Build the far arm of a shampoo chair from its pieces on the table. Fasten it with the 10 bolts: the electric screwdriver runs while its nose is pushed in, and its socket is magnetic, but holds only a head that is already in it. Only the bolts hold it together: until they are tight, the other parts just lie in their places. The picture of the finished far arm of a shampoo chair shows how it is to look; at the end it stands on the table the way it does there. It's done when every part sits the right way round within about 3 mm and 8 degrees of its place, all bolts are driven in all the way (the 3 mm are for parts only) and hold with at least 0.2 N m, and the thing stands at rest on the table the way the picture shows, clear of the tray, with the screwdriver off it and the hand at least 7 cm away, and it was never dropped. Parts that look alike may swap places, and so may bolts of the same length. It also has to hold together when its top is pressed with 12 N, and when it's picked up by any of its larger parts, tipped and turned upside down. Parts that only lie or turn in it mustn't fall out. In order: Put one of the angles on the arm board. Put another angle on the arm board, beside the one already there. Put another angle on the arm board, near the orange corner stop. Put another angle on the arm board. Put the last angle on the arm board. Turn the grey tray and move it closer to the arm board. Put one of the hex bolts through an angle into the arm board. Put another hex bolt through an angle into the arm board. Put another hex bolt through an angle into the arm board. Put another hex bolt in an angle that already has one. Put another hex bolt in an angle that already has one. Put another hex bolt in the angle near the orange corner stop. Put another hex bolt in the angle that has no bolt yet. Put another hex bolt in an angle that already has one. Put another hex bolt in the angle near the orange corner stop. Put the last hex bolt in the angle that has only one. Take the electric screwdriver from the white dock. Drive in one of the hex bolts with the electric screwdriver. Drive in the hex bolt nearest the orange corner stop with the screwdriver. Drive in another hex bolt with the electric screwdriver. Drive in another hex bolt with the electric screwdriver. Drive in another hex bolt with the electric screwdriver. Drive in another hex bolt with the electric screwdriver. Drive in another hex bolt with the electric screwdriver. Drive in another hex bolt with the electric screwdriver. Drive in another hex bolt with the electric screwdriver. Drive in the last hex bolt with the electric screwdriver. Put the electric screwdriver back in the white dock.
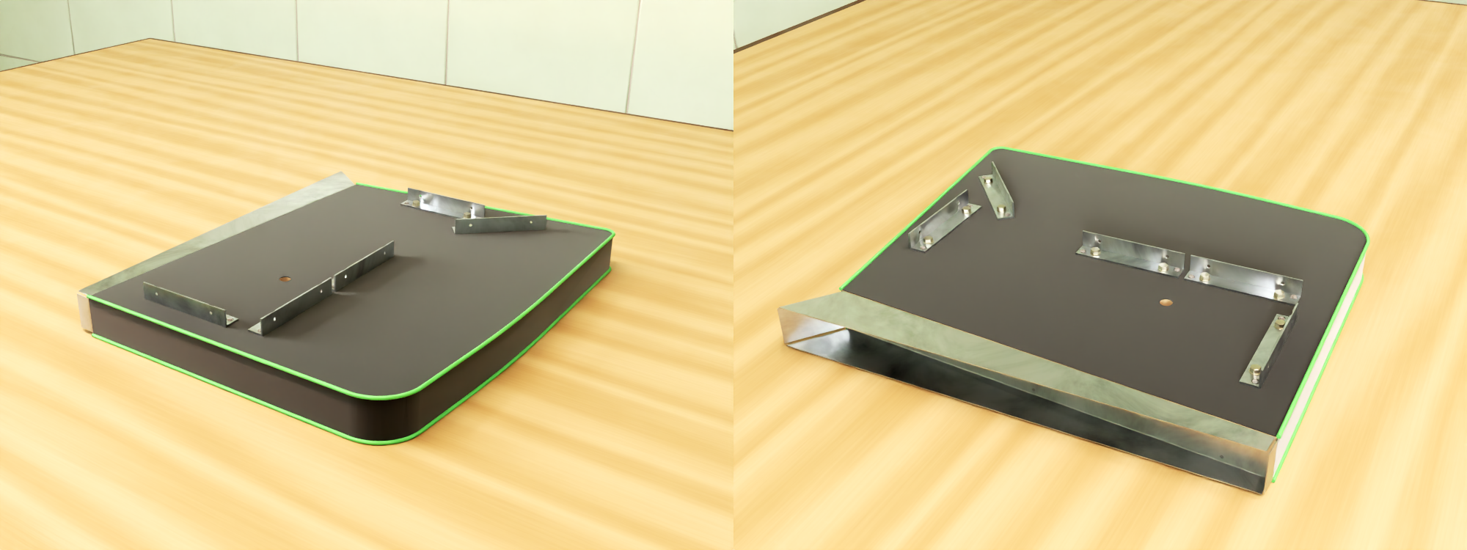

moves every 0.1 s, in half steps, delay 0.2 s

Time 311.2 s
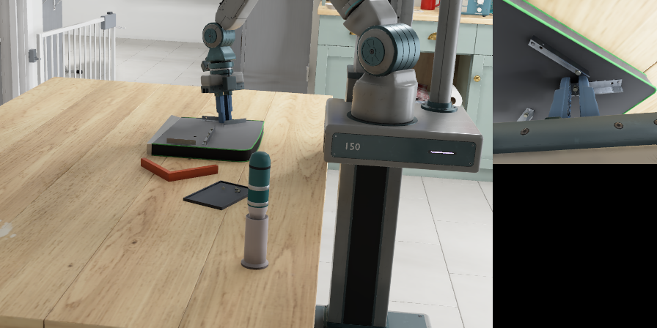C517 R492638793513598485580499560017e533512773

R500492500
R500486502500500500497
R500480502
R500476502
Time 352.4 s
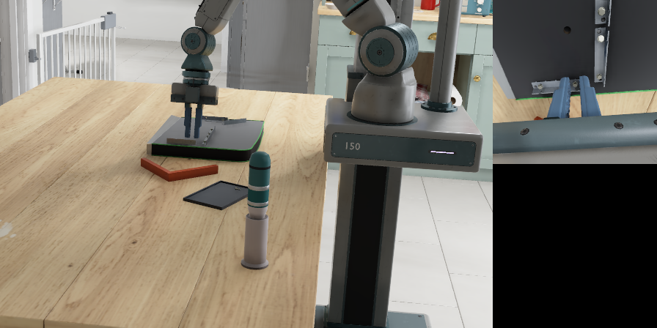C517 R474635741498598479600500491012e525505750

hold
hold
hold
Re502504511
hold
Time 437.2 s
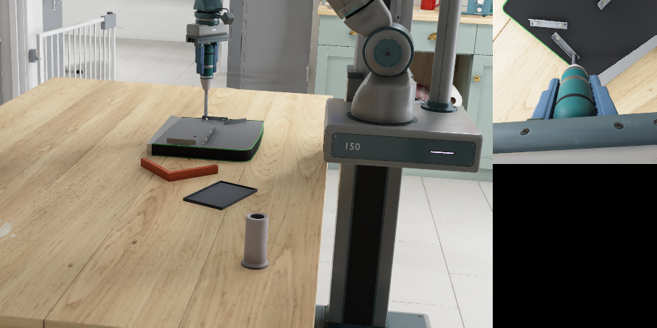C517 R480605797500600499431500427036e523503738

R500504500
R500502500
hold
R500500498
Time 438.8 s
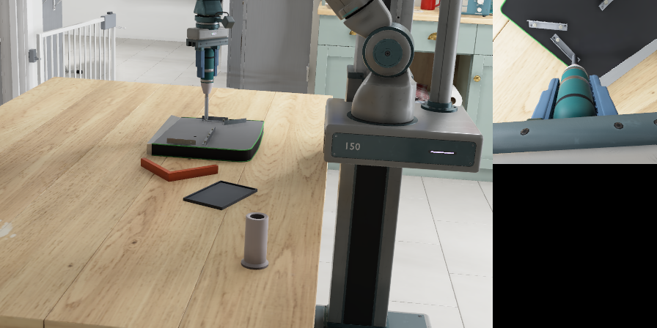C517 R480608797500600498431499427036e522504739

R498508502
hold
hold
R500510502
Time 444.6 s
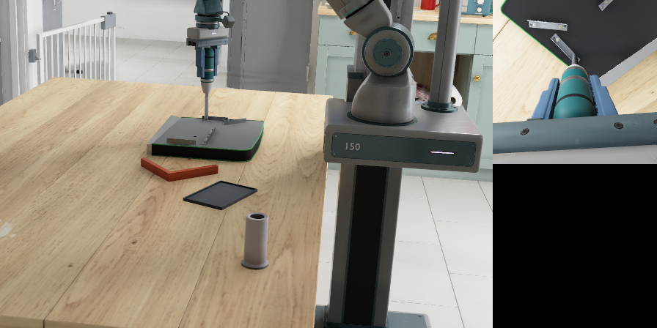C517 R480607797500600498432499427036e523503740

R498476500500484500500
R496486501500474500500
R496490501500468500500
R496494501502464502500
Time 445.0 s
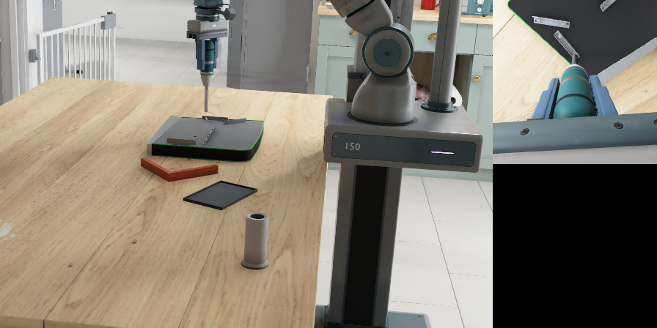C517 R479602798500600499437500422036e525501739

R494496501502462502500
R494500501500462500500
R496504501500464500500
R496508499500472500500
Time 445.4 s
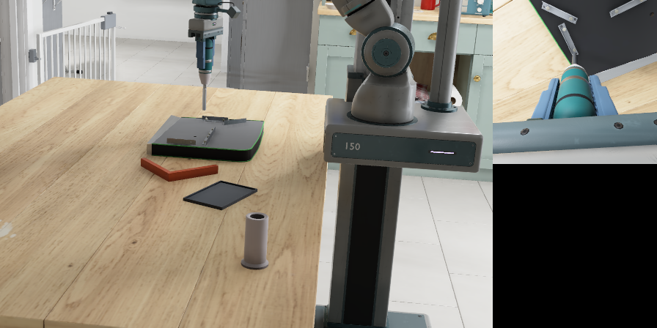C517 R478601798499600500461500408036e527500740

R498506500500486500500
R500502500500494500500
hold
hold
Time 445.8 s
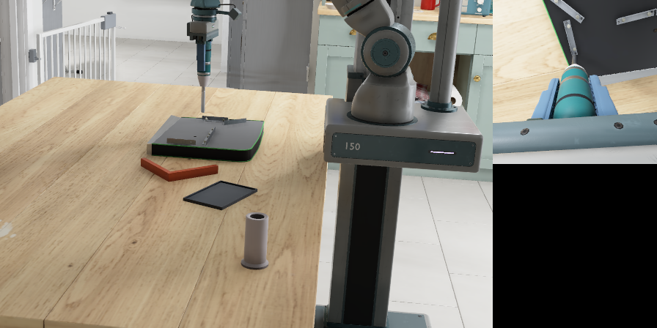C517 R478603798500600500477500403036e527501742

R500498500
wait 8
R504500499
R511508494502500502500
R516512491
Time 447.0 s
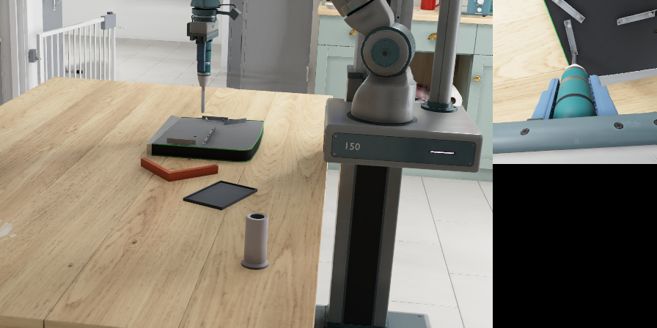C517 R478603798500600500477500403036e527501742

R514510493
R507506497
R502506498
R502506498
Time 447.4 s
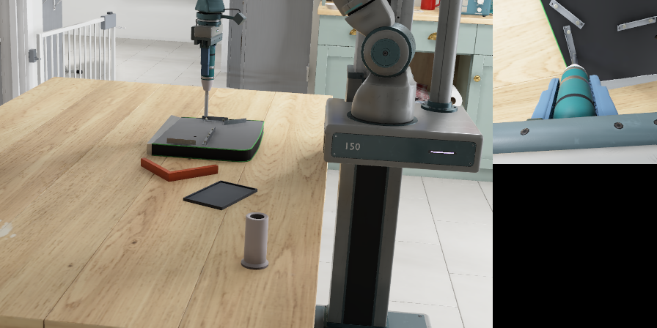C517 R480605797499600500477500403036e528500741

R500504500
R500502500
hold
hold
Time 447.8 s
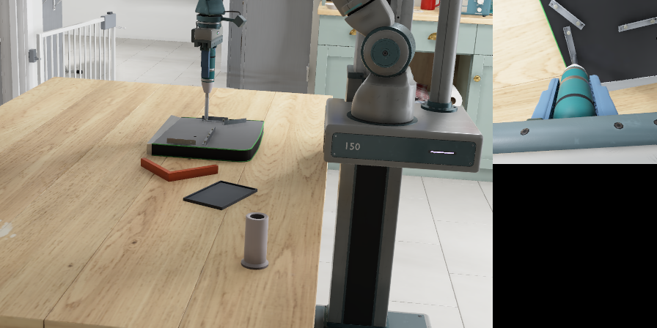C517 R480607797499600500477500403036e528500742

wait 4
R500500500500502500500
R500502500500514500500
R500502498500528500500
R500500498500536500500
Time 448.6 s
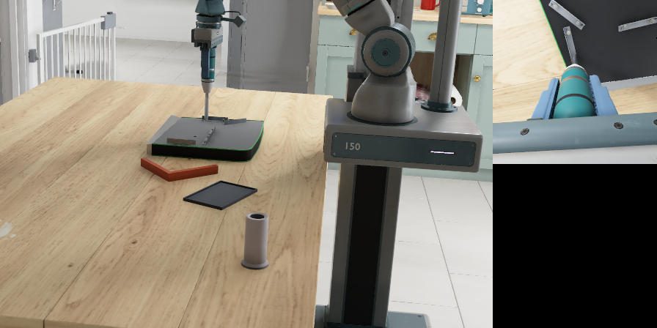C517 R481607797499600501477500403036e528500742

R500500498500538500500
R500500500498540500500
R500500502498540500500
R500500502500538500500
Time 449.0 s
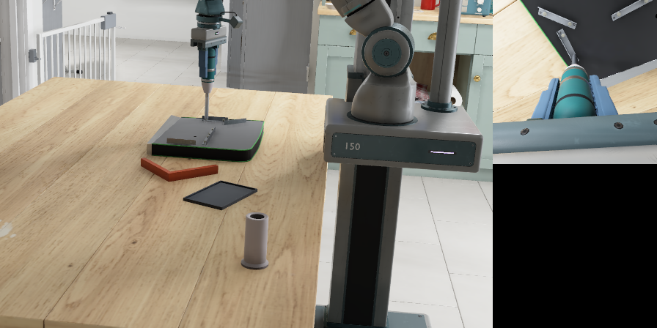C517 R480607797499600501454501411036e526501740

R500500502500536500500
R497500504500538500500
R497500504500538500500
R498500502502538500500
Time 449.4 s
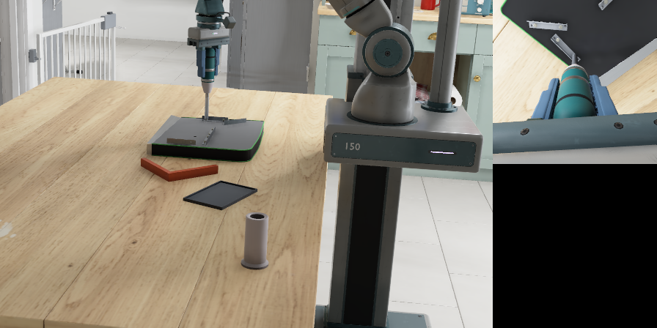C517 R480607797499600501428500430036e524502738

R500500502502538502500
R500500500502538500500
R500498498500538500500
R500498498500538500500
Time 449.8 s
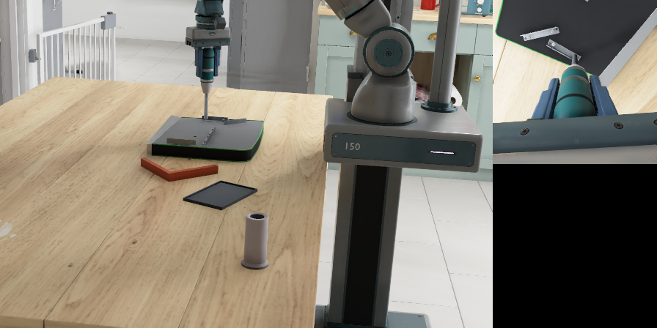C517 R479607797499600501413500451036e522504736

R500498500500536500500
R500498500500538500500
R500498500500536500500
R500498500500522500500
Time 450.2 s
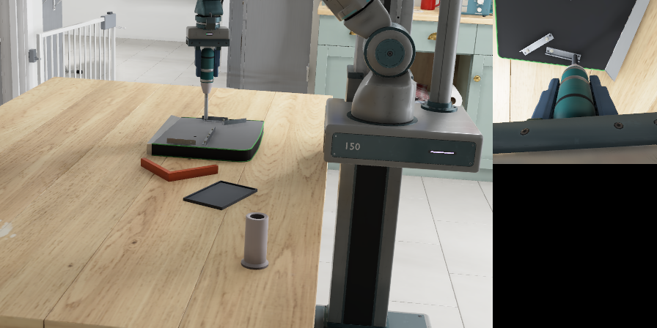C517 R479607797500600502403500477036e520505734

R502498500500508500500
hold
hold
hold
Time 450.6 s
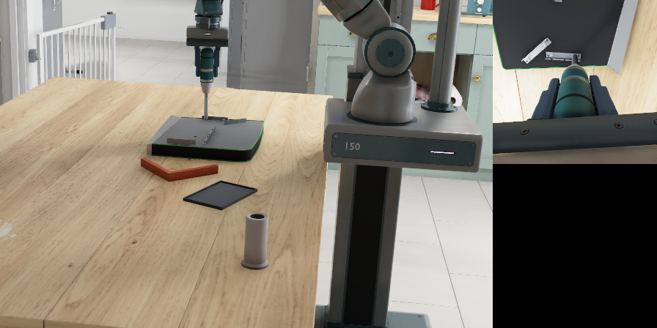C517 R479607797500600502400500494036e519506733

R500500500
R500504500
R500506500
R500510500
R500510500
R500510500
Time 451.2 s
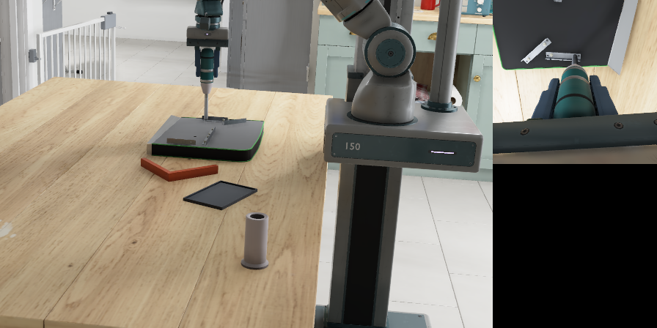C517 R479608797500600502400500494036e519506733

hold
hold
hold
hold
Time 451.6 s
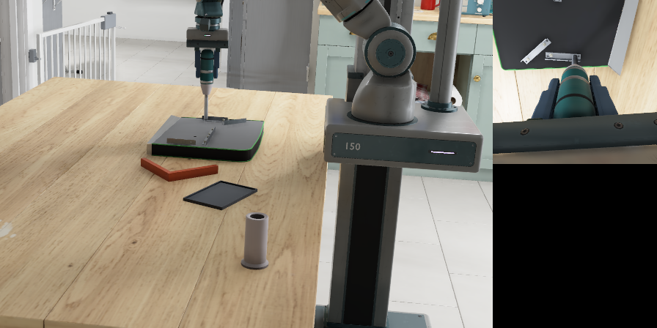C517 R479608797500600502400500494036e518506733

R500508498
hold
R500508500
R500508500
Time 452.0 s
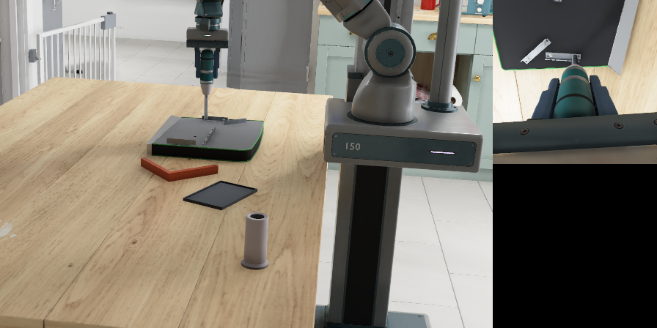C517 R479608797500600502400500494036e518506733

hold
hold
hold
hold
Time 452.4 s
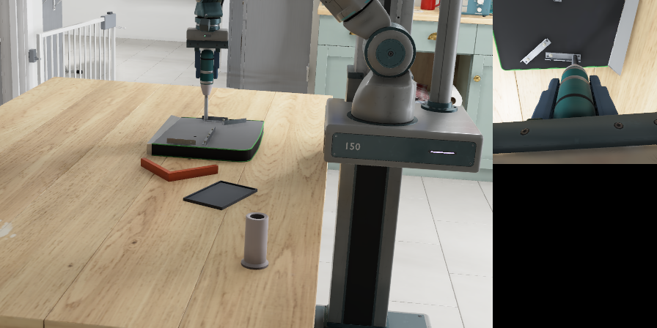C517 R479609797500600502400500494036e518506733

hold
R500508500
hold
hold
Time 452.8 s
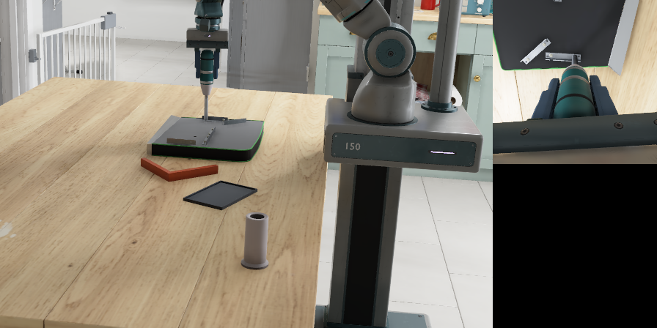C517 R479609797500600502400500494036e518506733

R500508498
hold
hold
hold
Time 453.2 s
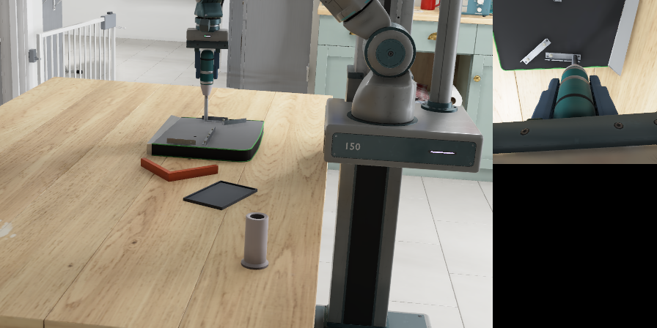C517 R479609797500600502400500494036e518506733

hold
hold
hold
hold
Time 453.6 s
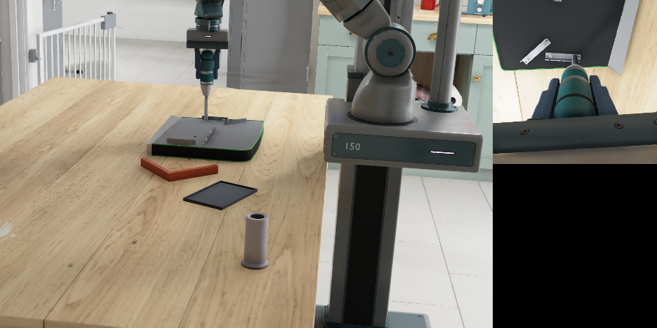C517 R479609797500600502400500494036e518506733

hold
hold
hold
hold
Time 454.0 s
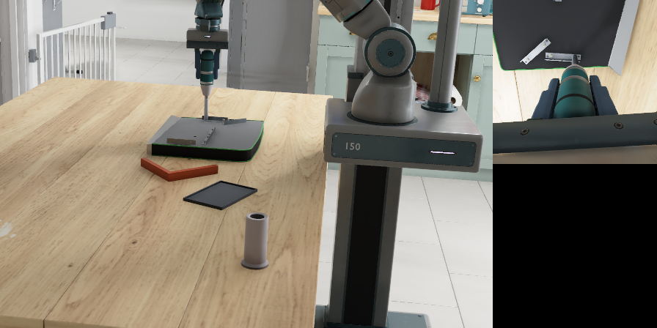C517 R479609797500600502400500494036e518506733

hold
Re504498511
hold
hold
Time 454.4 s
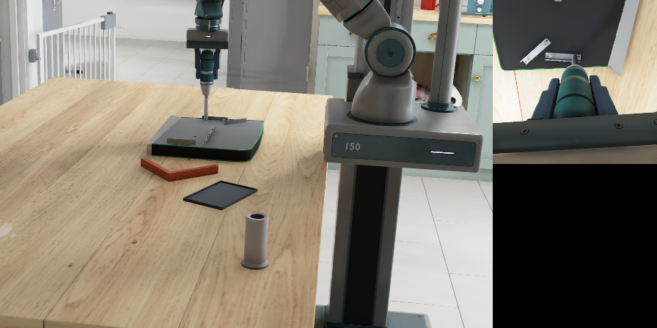C517 R479609797500600502400500494036e518506733

hold
hold
hold
hold
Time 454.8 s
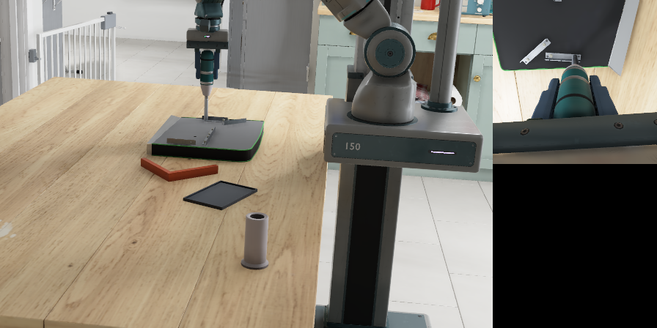C517 R479609797500600502400500494036e519506734

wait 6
R500504500
R500496500
R500486500
R500480498
R504468499
